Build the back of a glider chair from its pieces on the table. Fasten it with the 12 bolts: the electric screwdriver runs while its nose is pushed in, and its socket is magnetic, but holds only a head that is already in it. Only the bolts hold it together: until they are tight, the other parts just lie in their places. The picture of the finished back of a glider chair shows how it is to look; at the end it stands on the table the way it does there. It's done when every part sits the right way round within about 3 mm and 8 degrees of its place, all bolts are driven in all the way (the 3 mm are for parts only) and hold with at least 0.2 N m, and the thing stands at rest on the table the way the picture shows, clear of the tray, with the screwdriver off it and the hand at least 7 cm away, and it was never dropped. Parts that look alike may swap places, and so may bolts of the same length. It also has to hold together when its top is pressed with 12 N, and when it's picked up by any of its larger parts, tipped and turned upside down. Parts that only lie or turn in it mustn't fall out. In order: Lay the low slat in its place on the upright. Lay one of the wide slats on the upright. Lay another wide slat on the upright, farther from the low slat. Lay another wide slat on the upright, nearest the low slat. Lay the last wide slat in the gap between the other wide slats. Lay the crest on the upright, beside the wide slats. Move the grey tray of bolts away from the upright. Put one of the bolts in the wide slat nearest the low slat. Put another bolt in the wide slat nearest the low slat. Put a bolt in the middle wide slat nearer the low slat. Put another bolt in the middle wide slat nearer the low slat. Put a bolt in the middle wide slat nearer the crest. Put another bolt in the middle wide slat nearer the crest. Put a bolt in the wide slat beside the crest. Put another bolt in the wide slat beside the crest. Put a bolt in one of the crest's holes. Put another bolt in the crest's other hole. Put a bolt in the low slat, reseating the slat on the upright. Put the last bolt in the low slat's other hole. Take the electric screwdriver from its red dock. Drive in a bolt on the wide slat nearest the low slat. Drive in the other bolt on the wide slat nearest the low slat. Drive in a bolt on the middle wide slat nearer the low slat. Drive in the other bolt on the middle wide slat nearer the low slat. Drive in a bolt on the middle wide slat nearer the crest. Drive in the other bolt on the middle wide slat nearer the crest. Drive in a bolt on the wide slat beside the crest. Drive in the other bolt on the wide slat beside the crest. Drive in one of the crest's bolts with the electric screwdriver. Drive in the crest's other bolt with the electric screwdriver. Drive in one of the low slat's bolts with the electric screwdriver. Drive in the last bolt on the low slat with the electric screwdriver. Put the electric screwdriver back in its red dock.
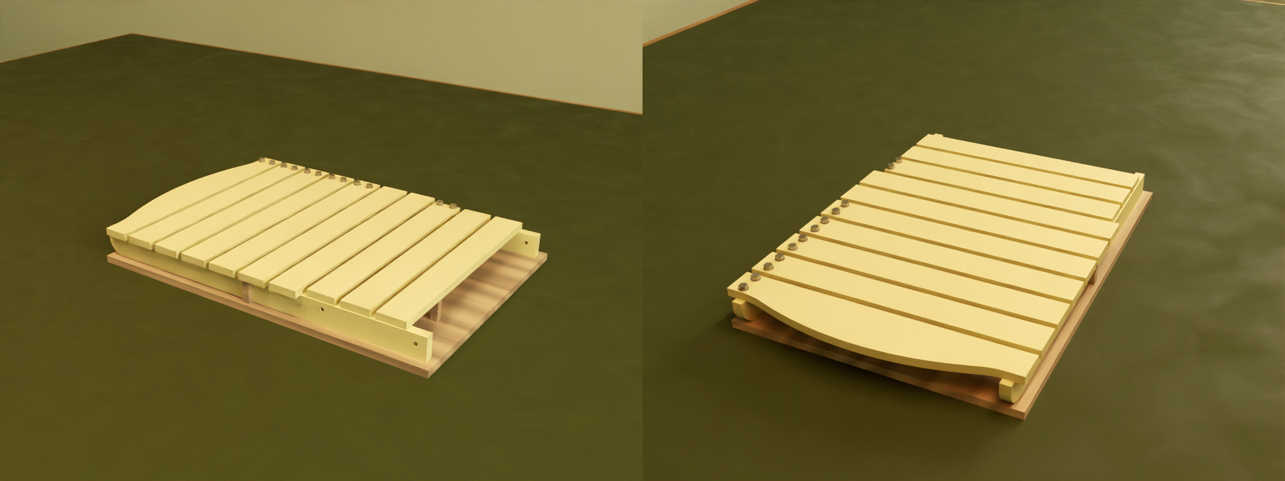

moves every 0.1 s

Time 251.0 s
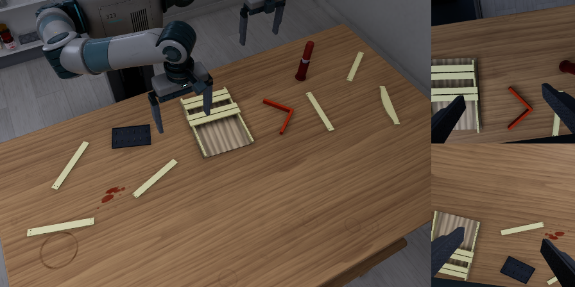C555 R484693401500600500411500454128e409658427 L546712514500600500588500547128e552635598

R498499501 L499499501
hold
hold
L498499500
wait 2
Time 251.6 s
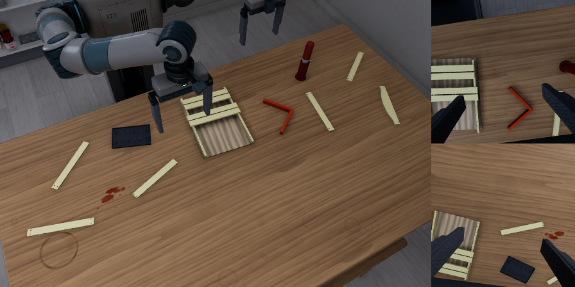C555 R484693401500600500411500454128e409658427 L546712514500600500588500547128e552635598

hold
hold
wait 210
B500507500
B500521500
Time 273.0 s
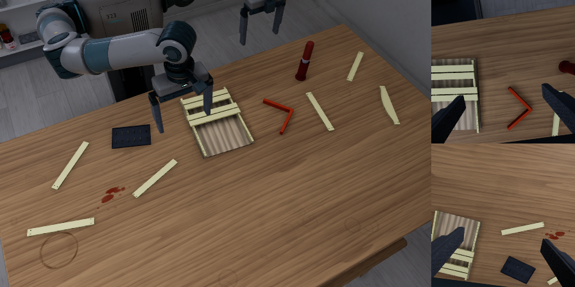C555 R485693401500600500411500454128e410658427 L546712514500600500588500547128e553635599

B500535500
B500544500
B500545500
B500538500
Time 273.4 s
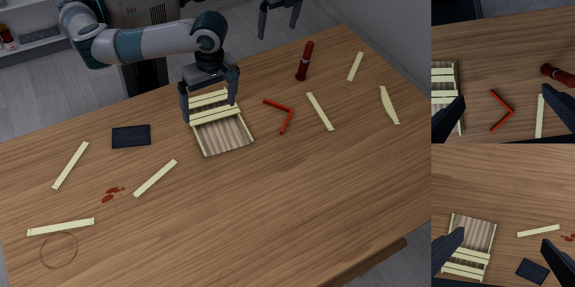C555 R504693411499600500411499454128e426658435 L565713524499600500588501547128e569635607

B500524500
hold
hold
hold
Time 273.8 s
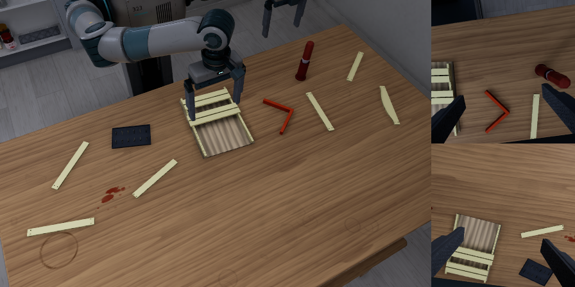C555 R504693411500600500411500454128e430658438 L566712524500600500588500547128e574634609

hold
hold
hold
hold
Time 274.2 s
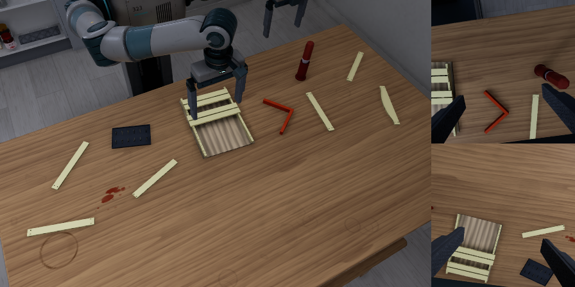C555 R506693412499600500411499454128e431658438 L568713525500600500588500547128e574635610

hold
L497498500
hold
hold
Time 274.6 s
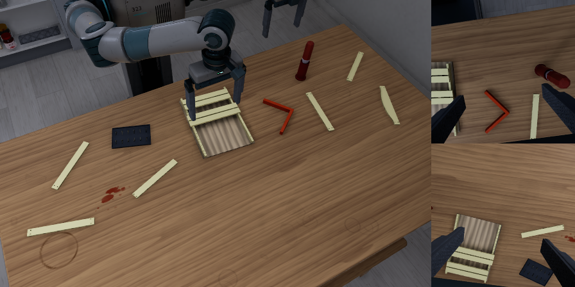C555 R506693412500600500411500454128e431658438 L567712525500600500588500547128e574635610

hold
hold
hold
hold
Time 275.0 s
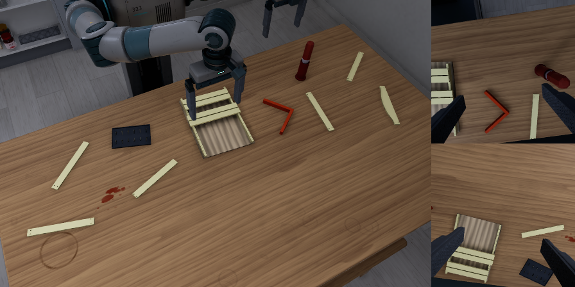C555 R506693412500600500411500454128e431658438 L567712525500600500588500547128e574635610

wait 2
L499499500
L501500499498501499500
L504500497497503498500
L508501495495504498500e501504504
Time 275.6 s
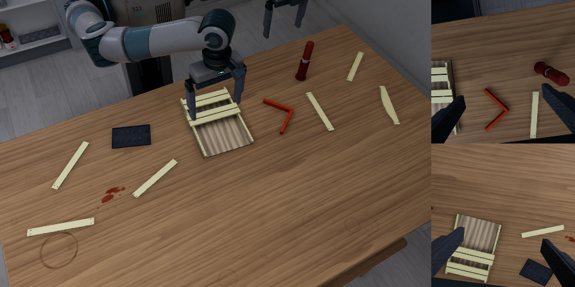C555 R506693412500600500411500454128e431658438 L568713524501600498589500545128e574636610

L511501492493506497500
L514501490491507496500e501506509
L517501488489509494500e502508511
L520500486488511492500e502510513
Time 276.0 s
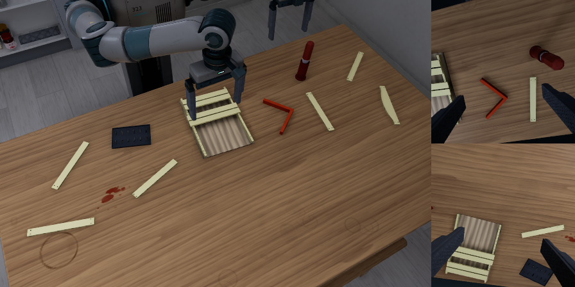C555 R506693412500600500411500454128e431658438 L574713520505599486593500536128e575638614

L523499484487513490500e503513515
L525498482486516489500e504515516
L527496480485518487500e504516517
L527494478484519485500e504518517
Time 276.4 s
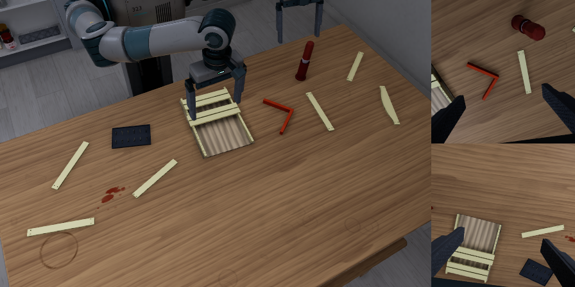C555 R506693412500600500411500454128e431658438 L584713513514593467598491517128e576644620

L527491477484521482500e505520517
L526489476484522480500e505521516
L525486475484524477500e505523516
L522483474484525474500e506525515
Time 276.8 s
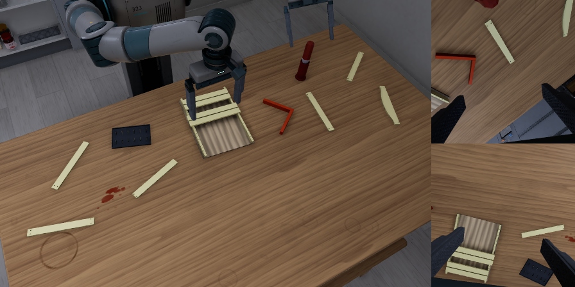C555 R506693412500600500411500454128e431658438 L593709504523580445594468493128e577651626

L519480473485527471500e506527514
L514477473485528469500e507529512
L508475473485529466500e508531511
L501472473484529463500
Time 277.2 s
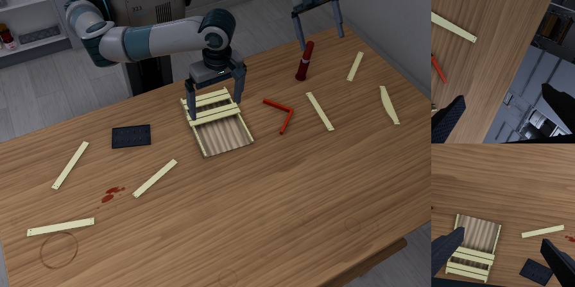C555 R506693412500600500411500454128e431658438 L598701494526558423568432473128e579661632

L493471474484529460500
L485469474484529457500
L478466476483529455500e509535502
L472462479481527455500
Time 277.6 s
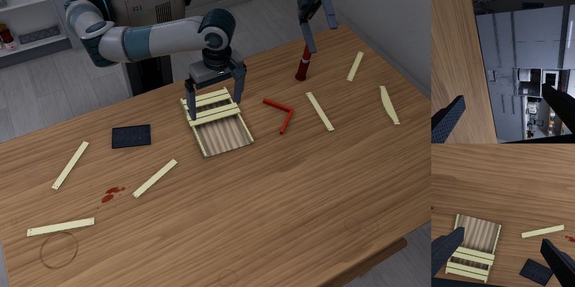C555 R506693412500600500411500454128e431658438 L593690485517528406512404474128e582672634

L467457483478525458500
L464453488477522463500
L462453493476521469500
L459455498477520473500
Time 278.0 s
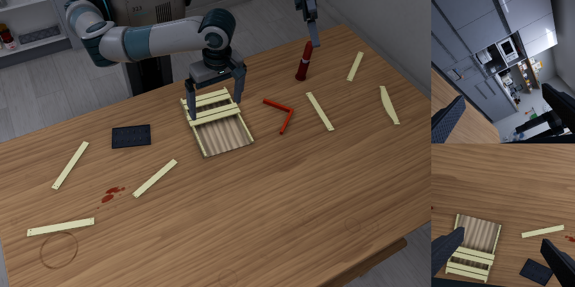C555 R506693412500600500411500454128e431658438 L581675481496496400464407505128e585683633

L455461503478521475500
L450468507480521475500e510527486
L446477510481522474500
L444487512483522473500
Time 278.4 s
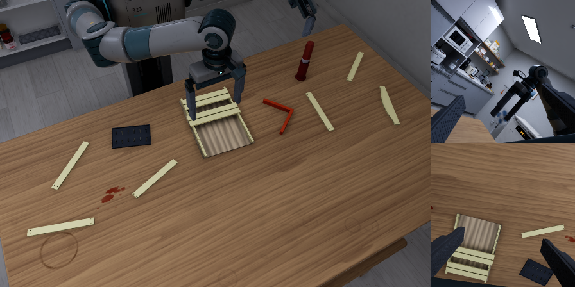C555 R506693412500600500411500454128e431658438 L563664483466479408443427538128e588692629

L443496514485523472500e511518479
L444507516488523471500
L446516517490523470500e510512476
Re503502501 L450526518491522469500e510509475
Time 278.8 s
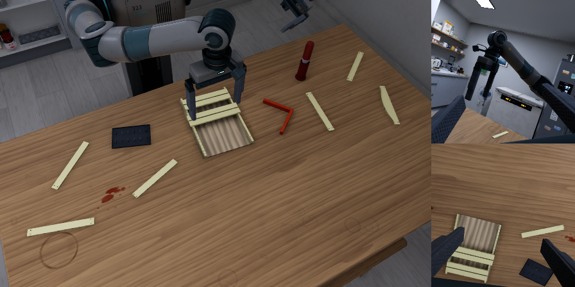C555 R506693412500600500411500454128e431657438 L544667489435484425436457564128e592698622

L455533518493522469500
L458540519494523466500e510503471
L460546521495525460500
L468554519497524459500e511494466
